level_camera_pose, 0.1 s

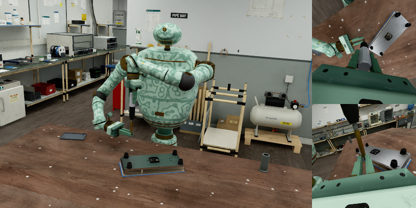R -112 628 1488, 89 9 -45, -45 0 -89, 10. L -104 433 1483, 0 100 0, 55 0 -83, 29. Base. Camera 1515, 2 29 96, 100 -5 0
R472657622589509455455500411010 L474608621500600500555500417029 B500500500

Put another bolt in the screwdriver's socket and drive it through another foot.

R471657623589508455455500411010 L474605621500600500555500417019
